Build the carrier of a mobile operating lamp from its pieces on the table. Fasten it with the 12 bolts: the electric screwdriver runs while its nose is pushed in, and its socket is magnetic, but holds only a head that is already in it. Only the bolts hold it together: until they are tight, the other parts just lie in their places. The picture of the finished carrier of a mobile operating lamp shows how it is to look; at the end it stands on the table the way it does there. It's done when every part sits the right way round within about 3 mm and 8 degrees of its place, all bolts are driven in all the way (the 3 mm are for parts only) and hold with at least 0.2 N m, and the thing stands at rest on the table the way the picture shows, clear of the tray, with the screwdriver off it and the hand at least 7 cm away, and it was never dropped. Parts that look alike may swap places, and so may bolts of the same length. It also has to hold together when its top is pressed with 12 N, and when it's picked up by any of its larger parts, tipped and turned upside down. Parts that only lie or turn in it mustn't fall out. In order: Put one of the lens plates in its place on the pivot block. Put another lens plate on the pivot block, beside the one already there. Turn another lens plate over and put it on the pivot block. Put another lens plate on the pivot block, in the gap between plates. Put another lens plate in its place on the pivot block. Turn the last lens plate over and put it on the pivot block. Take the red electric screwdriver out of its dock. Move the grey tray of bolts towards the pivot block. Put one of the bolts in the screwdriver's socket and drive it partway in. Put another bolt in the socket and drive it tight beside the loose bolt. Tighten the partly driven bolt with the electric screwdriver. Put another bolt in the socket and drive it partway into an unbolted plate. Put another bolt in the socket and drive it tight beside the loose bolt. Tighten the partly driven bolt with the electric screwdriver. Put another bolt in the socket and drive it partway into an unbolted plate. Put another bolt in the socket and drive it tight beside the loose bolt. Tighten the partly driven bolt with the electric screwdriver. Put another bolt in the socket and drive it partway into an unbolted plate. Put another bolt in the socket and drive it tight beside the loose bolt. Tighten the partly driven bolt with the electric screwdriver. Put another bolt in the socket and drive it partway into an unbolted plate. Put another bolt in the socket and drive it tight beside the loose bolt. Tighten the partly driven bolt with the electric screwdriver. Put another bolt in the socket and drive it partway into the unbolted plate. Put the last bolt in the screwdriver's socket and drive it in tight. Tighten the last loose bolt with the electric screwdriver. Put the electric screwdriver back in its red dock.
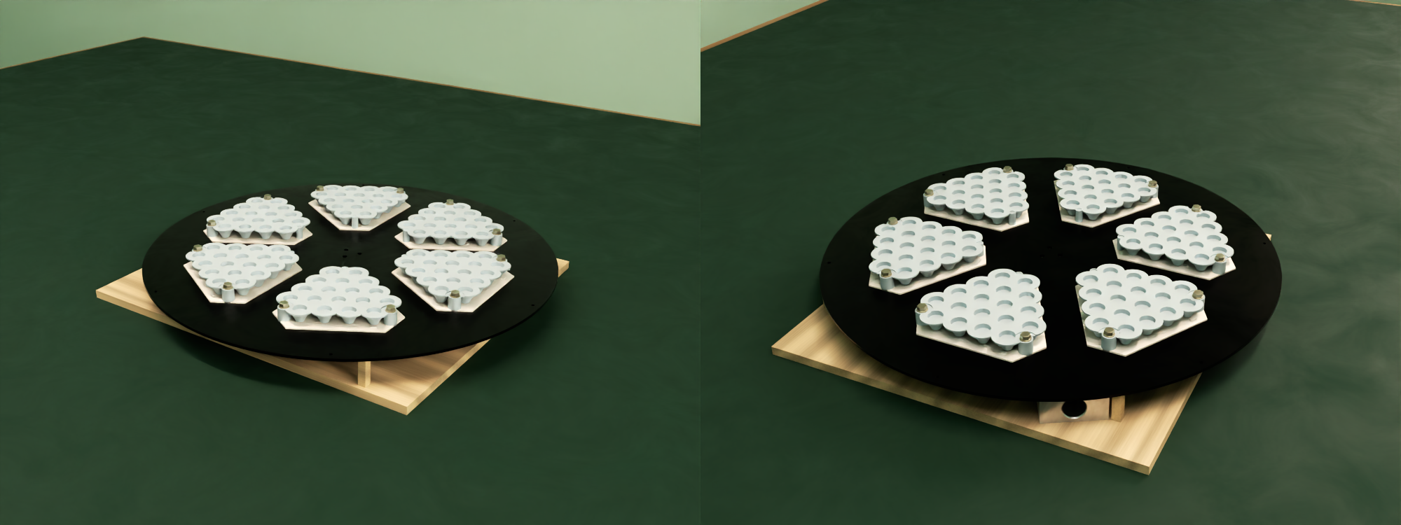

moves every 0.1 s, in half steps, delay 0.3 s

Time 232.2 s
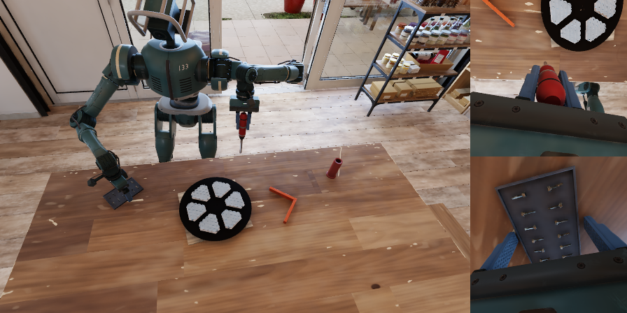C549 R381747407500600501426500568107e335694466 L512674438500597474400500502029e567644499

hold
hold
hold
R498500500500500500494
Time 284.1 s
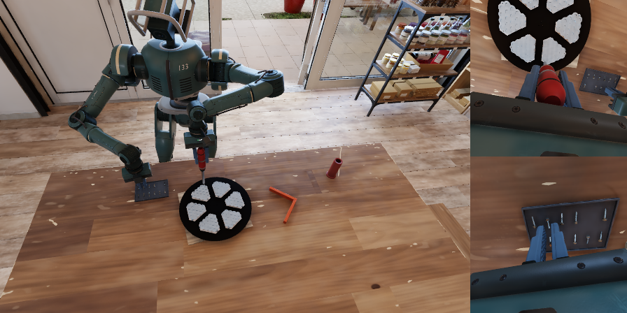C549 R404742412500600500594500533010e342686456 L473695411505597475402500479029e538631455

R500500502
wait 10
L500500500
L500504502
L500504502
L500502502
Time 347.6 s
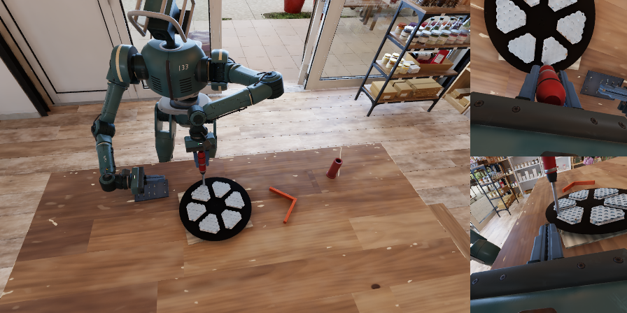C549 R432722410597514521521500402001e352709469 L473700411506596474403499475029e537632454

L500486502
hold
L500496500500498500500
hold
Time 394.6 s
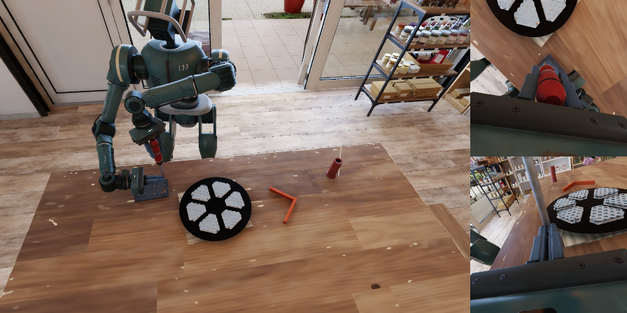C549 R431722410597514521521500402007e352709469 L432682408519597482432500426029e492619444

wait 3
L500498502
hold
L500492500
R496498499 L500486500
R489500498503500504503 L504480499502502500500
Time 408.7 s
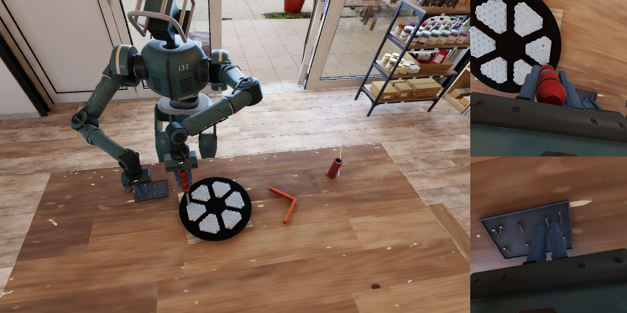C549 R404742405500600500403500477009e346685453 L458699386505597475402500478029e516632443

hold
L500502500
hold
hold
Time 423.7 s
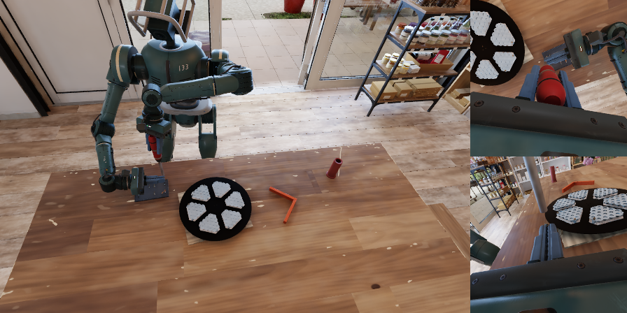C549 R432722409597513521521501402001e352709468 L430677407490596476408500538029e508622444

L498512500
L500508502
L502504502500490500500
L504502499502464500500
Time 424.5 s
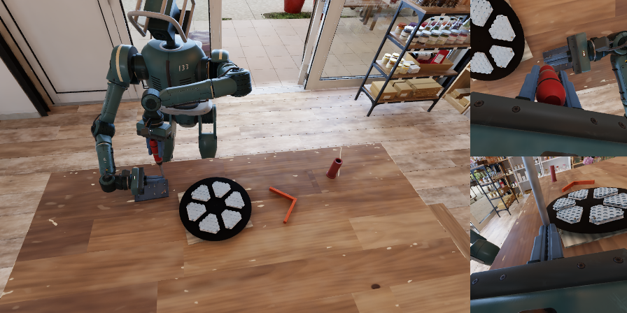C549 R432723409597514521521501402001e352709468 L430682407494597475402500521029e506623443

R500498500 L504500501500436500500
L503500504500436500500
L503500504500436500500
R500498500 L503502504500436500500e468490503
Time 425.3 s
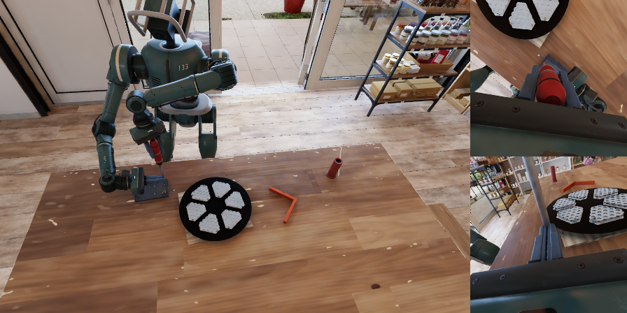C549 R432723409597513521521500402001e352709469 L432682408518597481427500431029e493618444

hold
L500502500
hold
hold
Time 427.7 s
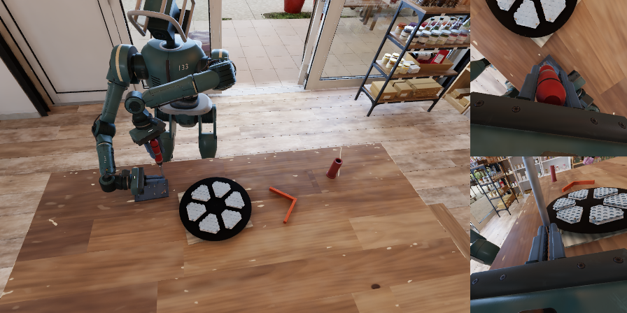C549 R432723409597514521521500402005e352709469 L432683408519596482432500426029e492617444

R482508502512504518500 L516478480500510500500
R484512503518506529500 L530488465500516502500
R487514507524508538500 L544500448500522502500
R489516506530514545500 L560514434500530500500
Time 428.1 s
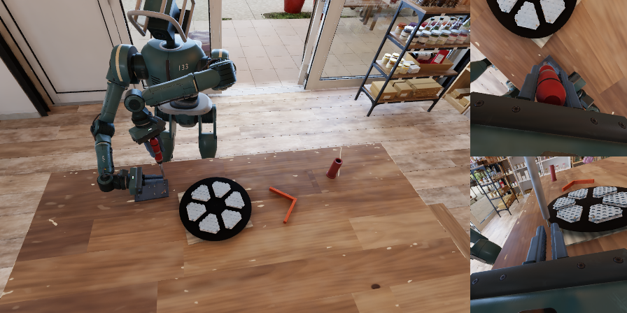C549 R430722409597514521521502402010e351708469 L433680408519597483432500427029e492617444

R489518508531518551500 L567522429500534500500
R489516508529520551500 L566526427500534500500
R488516511528524547500 L561524428500534500500
R488516511526526546500 L557520429500534500500
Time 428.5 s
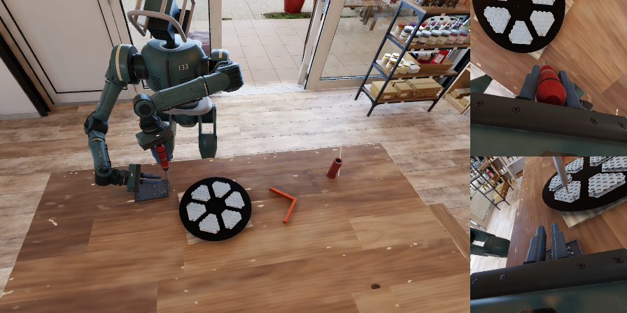C549 R427725410591537519510525404010e344704468 L442680396515597480420500440029e500620443

R486516509524530548500 L552518434498530500500
R484516510523534550500 L543522444498526500500
R482516510520536549500 L534526456498520498500
R484514510516538546500 L521530471498514498500
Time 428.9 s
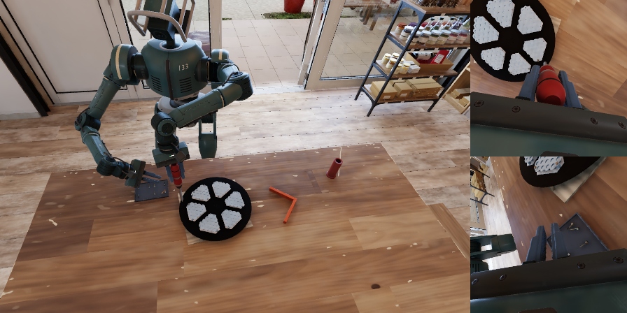C549 R424729412577561516485543411010e339697465 L454685382510597478409500459029e508627442

R486512509513538544500 L511530485
R485510507509538543500 L505522495500502500500
R483510506507542543500 L502512500
R481510508503544544500
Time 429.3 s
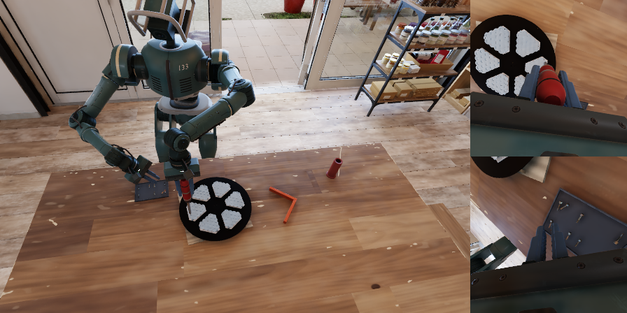C549 R420733415551585510443542430010e338690461 L463691370506597475403500477029e510633440

R484512510501544543500
R486516509499538535500
R487520507499528527500
R491524504497518517500
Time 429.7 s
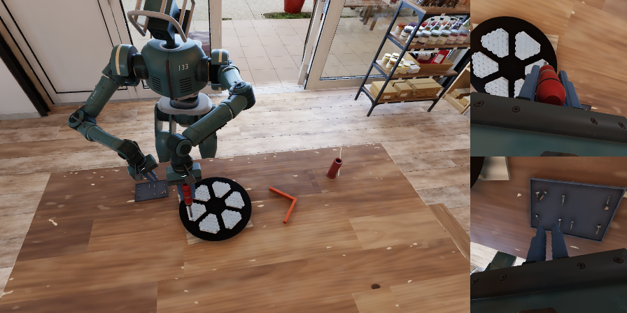C549 R416735416522597504414522454010e342686456 L464695369506597475402500478029e510635440

R496524503498512511500
R500520502
R502512500
hold
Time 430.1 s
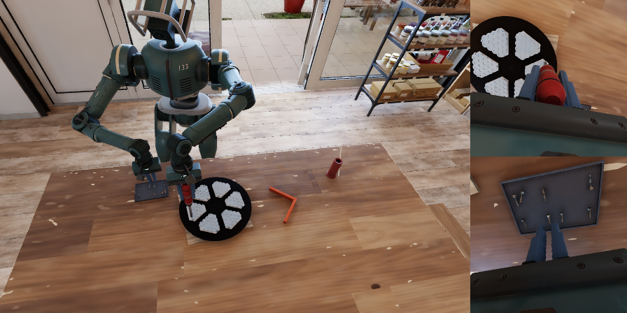C549 R414740418502600500403502475010e346686453 L464695369505597475402500478029e510635440

hold
hold
hold
hold
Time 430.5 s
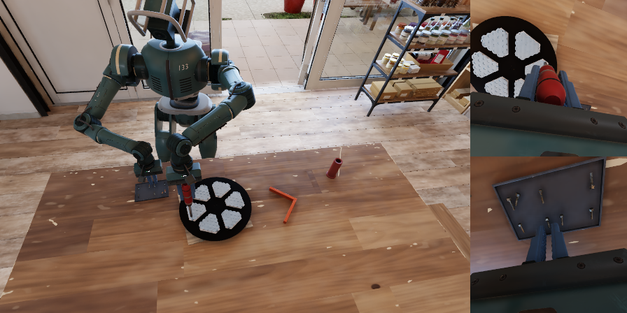C549 R414742418500600501403500477010e348687453 L464695369505597475402500478029e510635440

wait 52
L500502500
L500504502
L501504504e500494502
L501502504
L500500502
L500500500
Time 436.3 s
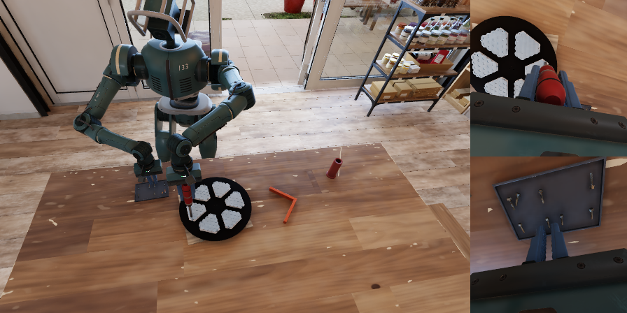C549 R414742418500600501403500477010e347687453 L464695369505597475402500478029e510635440

L500502500
L500502500
L500504500
hold
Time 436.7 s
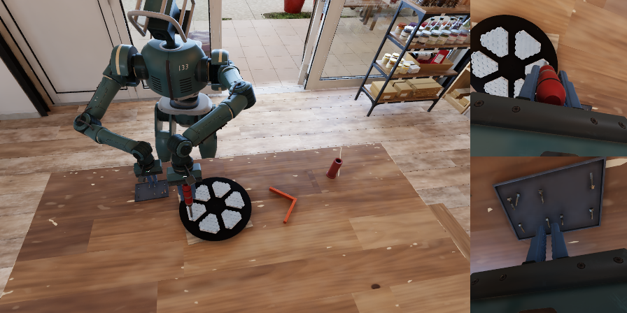C549 R414742418500600501403500477010e347688453 L464696370505597475402500478029e510634440

hold
hold
hold
hold
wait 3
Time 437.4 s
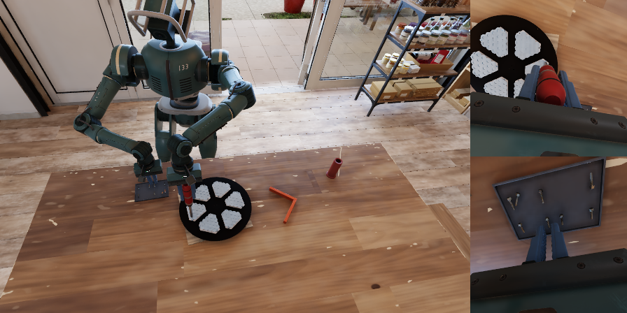C549 R414742418500600500403500477010e347688453 L464696370505597475402500478029e510635440

hold
hold
hold
L500502500
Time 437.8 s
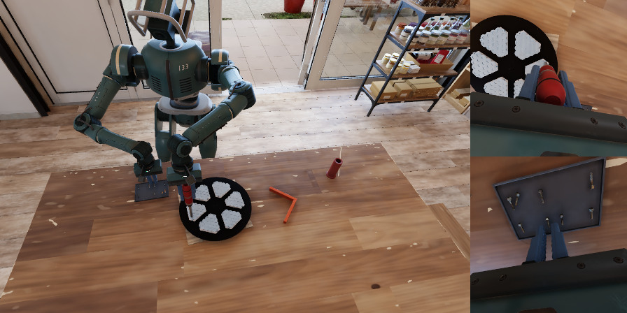C549 R414742418500600500403500477010e347688453 L464696370505597475402500478029e510635440

L500500500
L500498500
L500500498
hold
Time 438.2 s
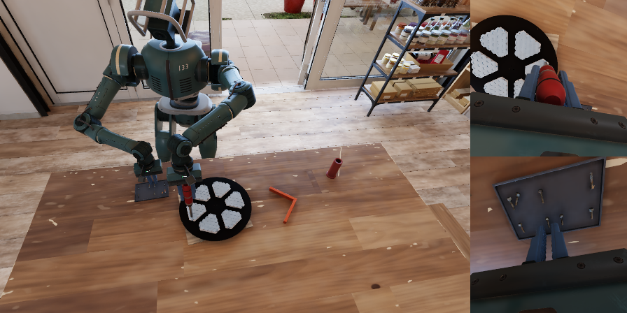C549 R414742418500600500403500477010e347688453 L464696370505597475402500478029e510635440

L500502500
hold
L500504500
hold
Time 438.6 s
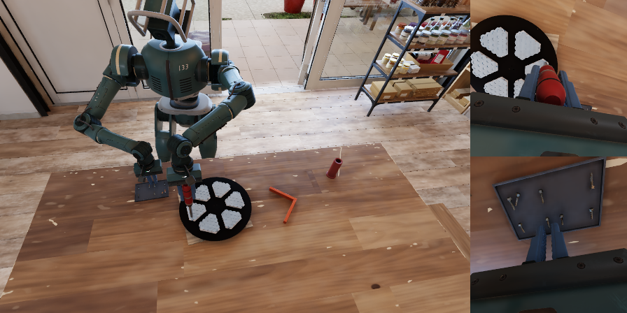C549 R414742418500600500403500477010e347688453 L464696369505597475402500478029e510635440

hold
hold
hold
hold
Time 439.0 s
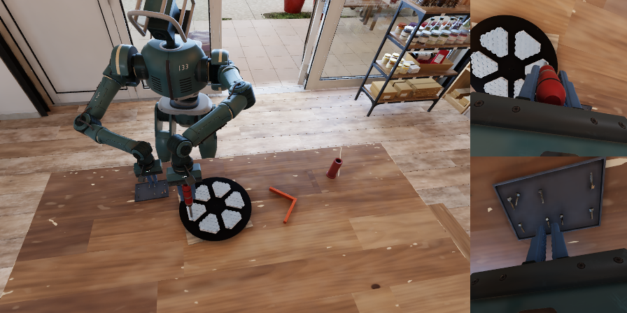C549 R414742418500600500403500477010e347688453 L464696370506597475402500478029e510635440

hold
hold
hold
hold
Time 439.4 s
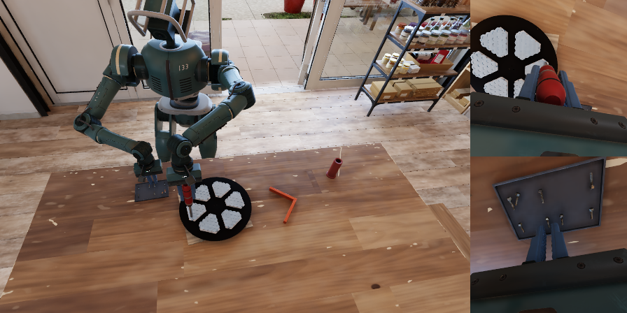C549 R414742418500600500403500477010e347688453 L464696370506597475402500478029e510635440

hold
L500502500
L502498500
hold
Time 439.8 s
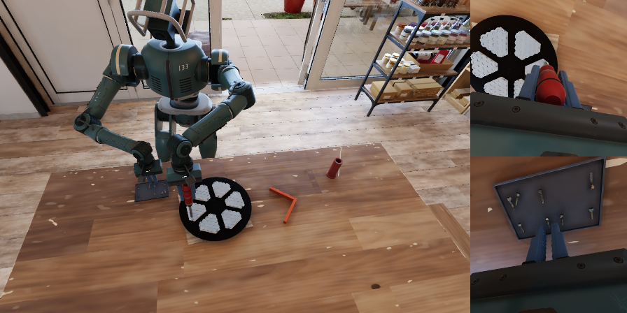C549 R414742418500600500403500477010e347688453 L464696370505597475402500478029e510635440

L502498498
L502498498
L500500498
L500502500
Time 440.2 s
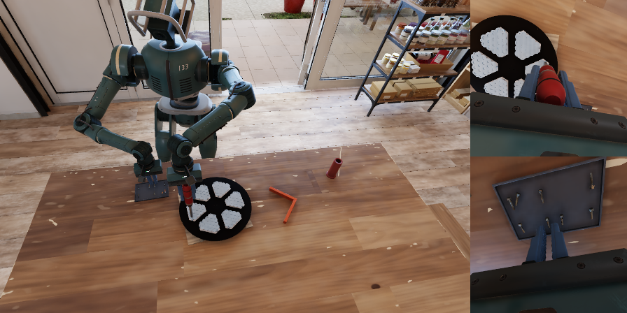C549 R414742418500600501403500477010e347688453 L464696370505597475402500478029e510635440

L500502500
hold
hold
hold
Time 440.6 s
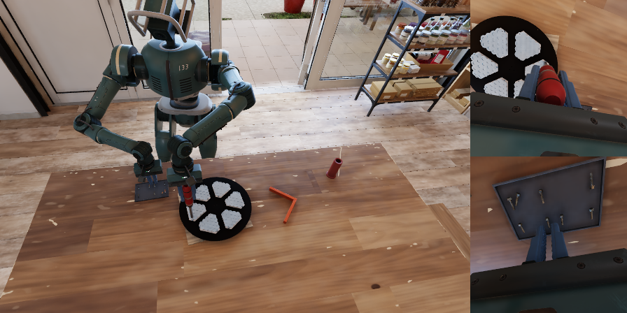C549 R414742418500600501403500477010e347688453 L464697369505597475402500478029e510635440

hold
hold
hold
hold
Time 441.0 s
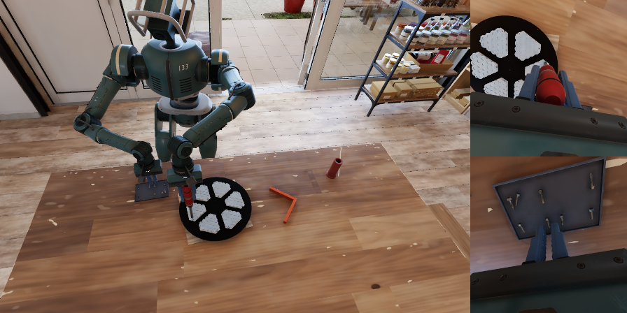C549 R414742418500600501403500477010e347688453 L464697369505597475402500478029e510635440

hold
hold
hold
L500502502
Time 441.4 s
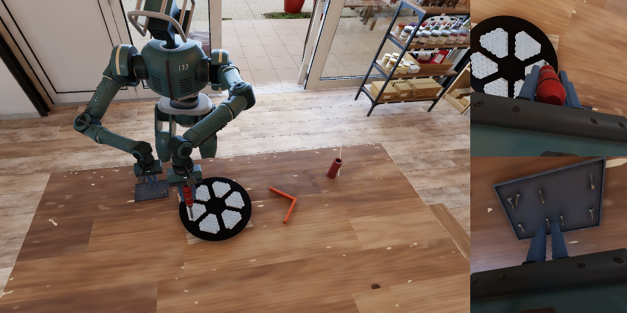C549 R414742418500600501403500477010e347688453 L464697369505597475402500478029e510635440

L498504502
L498506502
L498504502
L500504502
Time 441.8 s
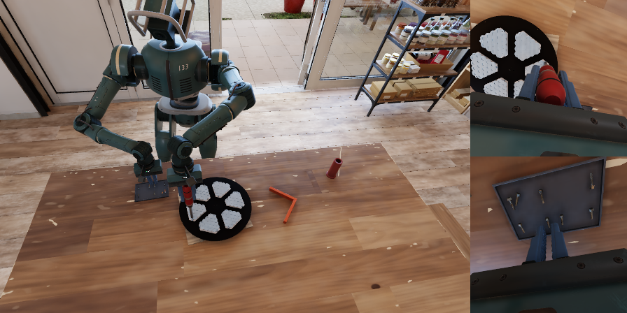C549 R414742418500600501403500477010e347688453 L464697369505597475402500478029e510635440

L500502502
hold
L500502500
hold
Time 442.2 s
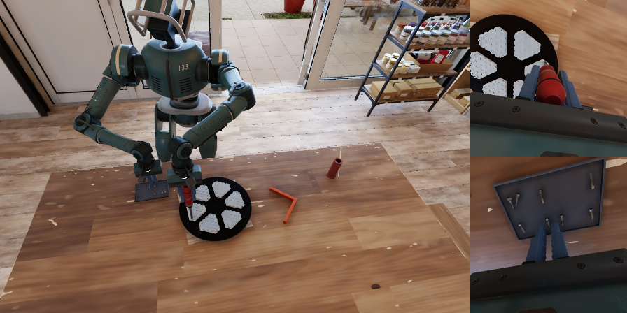C549 R414742418500600501403500477010e347688453 L464699370505597475402500478029e510636440

hold
hold
hold
hold
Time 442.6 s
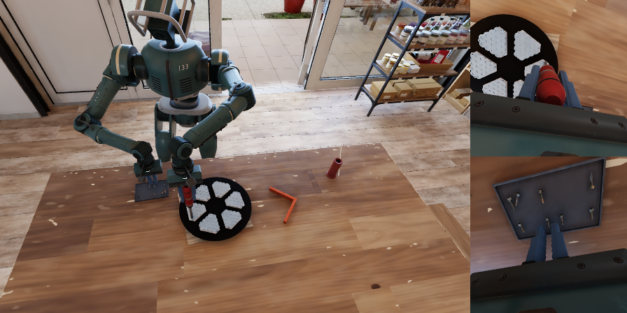C549 R414742418500600500403500477010e347688453 L464699370505597475402500478029e510636440

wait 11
R500504500 L500504500
R500508500500502500500 L500506502
R500512502500504500500 L500508502
R500514502500506500500 L500510500
R500514500
R500512500 L498508500
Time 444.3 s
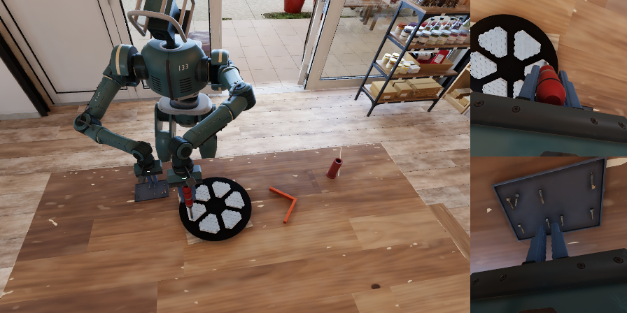C549 R414743418500600500402500478010e347688454 L464699370506596474402500478029e510636440

R500508500
R500506500 L500508502
hold
hold
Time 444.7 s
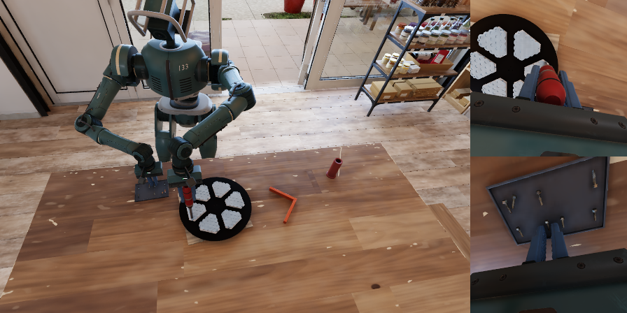C549 R414746418500600500402500481010e348689454 L464699370506596474402500478029e510636440

R500502498500500500497
R500502498500500500505
L502510502
hold
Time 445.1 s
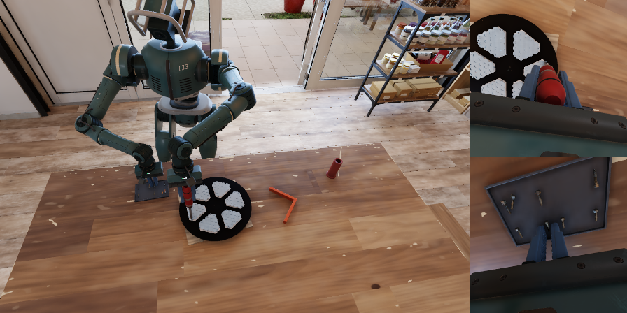C549 R414747418500600500402500480010e348689454 L464699370505596474402499478029e511636440

hold
R502502498
hold
R503502495 L500510502
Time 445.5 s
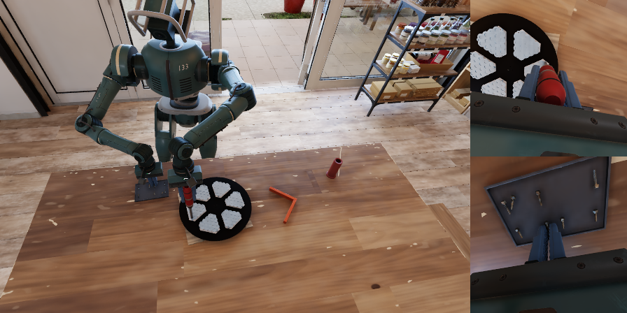C549 R414747418500600500402500480005e348689454 L464700370505597474402499478029e511636440

R503502493
R503502493
L500510500
R501500496
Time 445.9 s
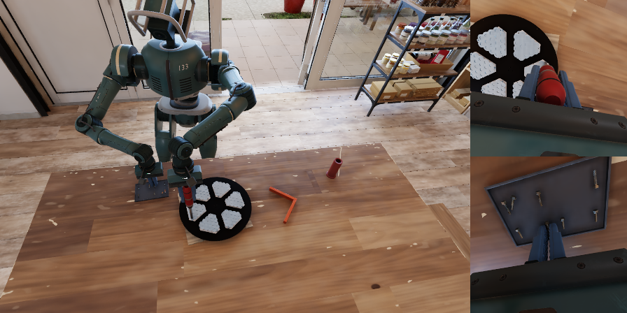C549 R414747418500600500402500481005e348689454 L464699370505596474402499478029e511636440

R499500496
hold
hold
R500502500500500500495
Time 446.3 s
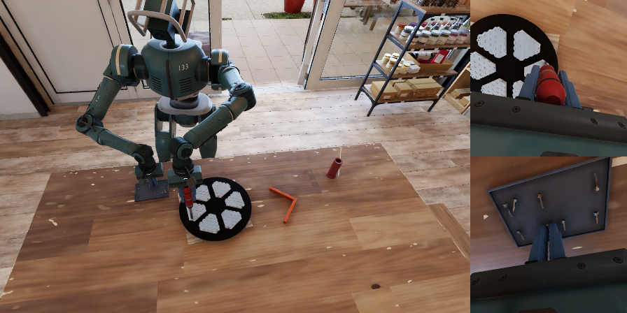C549 R414747417500600500402500481005e349689454 L464700370505596474402499478029e511636440

hold
hold
L500510502
hold
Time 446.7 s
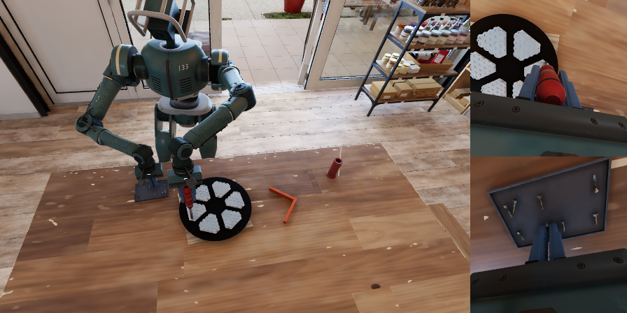C549 R414747417500600500402500481002e348689454 L464700370505596474402499478029e511636440

hold
L500508502
hold
hold
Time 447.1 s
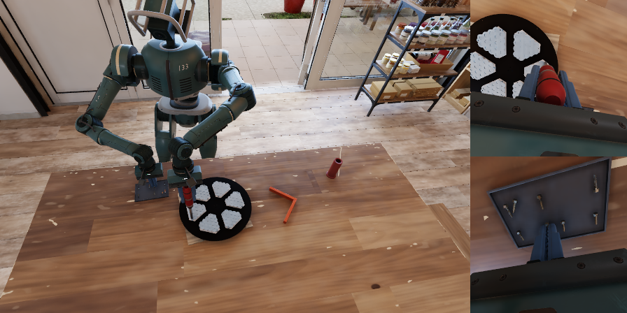C549 R414747417500600500402500481001e348689454 L464700370505596474402499478029e511636440

hold
hold
hold
hold
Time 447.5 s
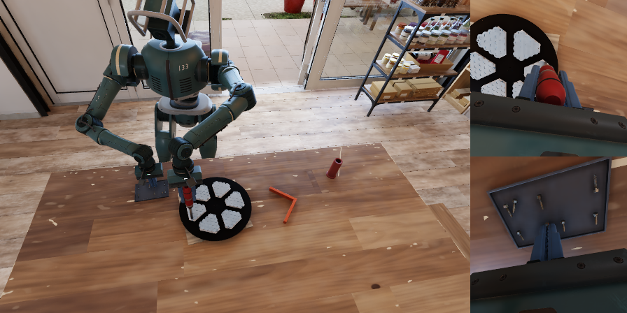C549 R414747417500600500402500480001e348689454 L464700370505596474402499478029e511636440

hold
hold
hold
hold
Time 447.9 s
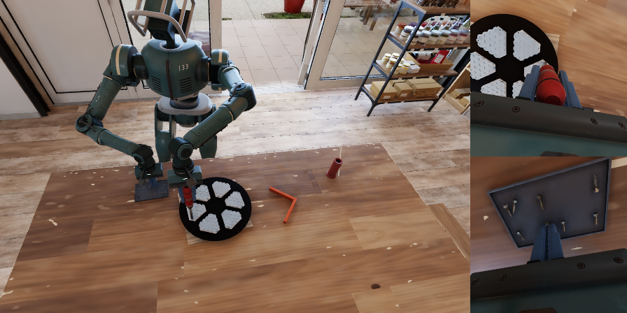C549 R414747417500600500402500480001e348689454 L464700370505596474402499478029e511636440

hold
hold
hold
hold
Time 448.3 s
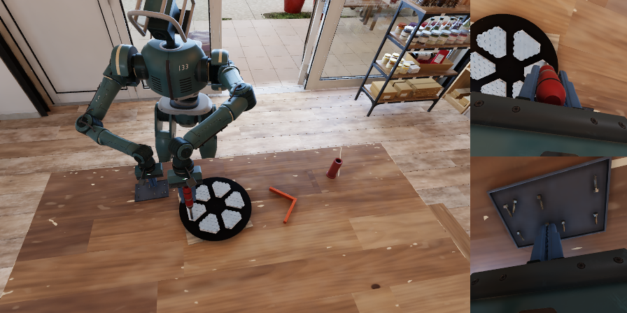C549 R414747417500600500402500480001e348689454 L464700370505596474402499478029e511636440

R500498500 L500508502
R500492500 L500510502
R500480498 L500512502
R502470498502498498500
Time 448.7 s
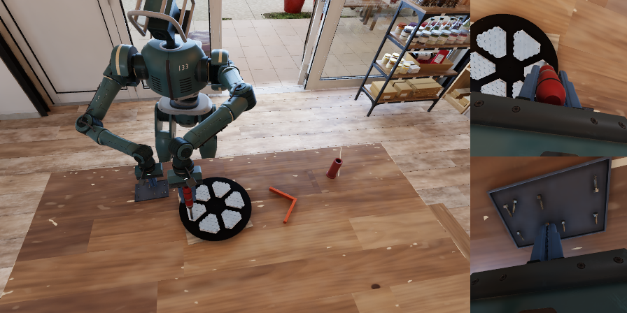C549 R414747417500600500402500480001e348689454 L464700370505596474402499478029e511636440

R505466497502492491500
R507468496503482485500
R511474496503472475500 L502510500
R517480494503462465500
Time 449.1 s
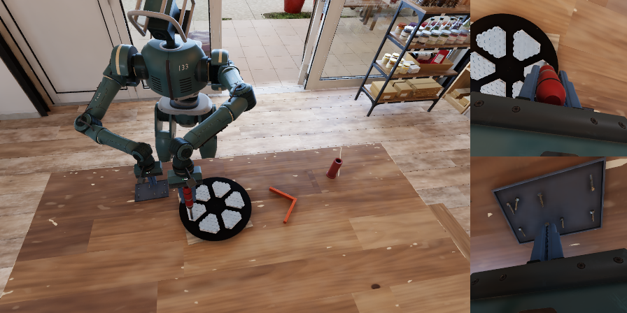C549 R414744417500600500402500480001e348688453 L464701370505596474402499478029e511637440

R521486494500456459500
R523488491496456454500
R521490492494456452500
R520488490488456451500
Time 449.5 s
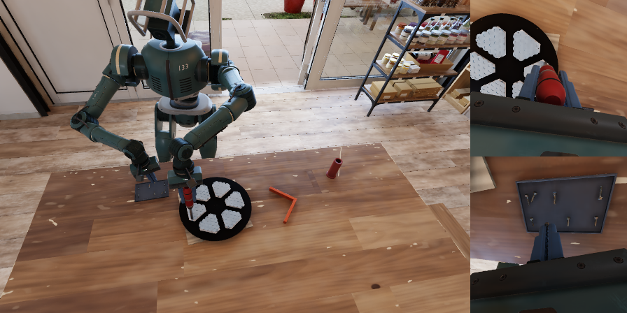C549 R416737416515599503408515465001e343687455 L464701370505596474402499478029e511637440

R521486492484458452500
R517486494482462453500 L500510502
R517484494480464453500
R519484494478466452500
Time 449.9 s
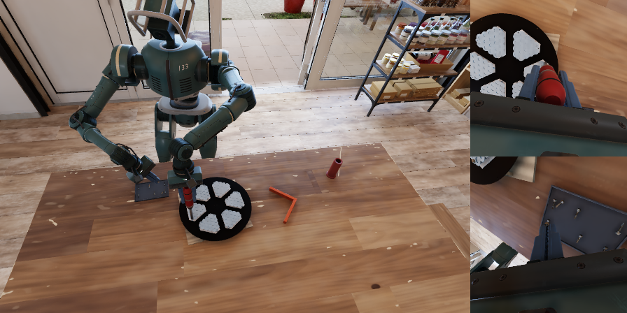C549 R422734414549586510439543433001e339690460 L464701370505596474402499478029e511637440

R519482492473468448500
R516482490471470447500 L500510502
R516482490469474447500
R519482492467478448500
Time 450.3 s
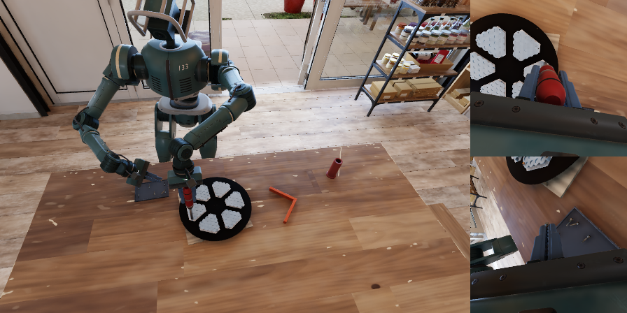C549 R426730413574566515477545414001e339696464 L464701370505596474402499478029e511637440

R517484492467482450500
R513484495470488455500
R510486498476492464500
R506492499483494477500 L500510500
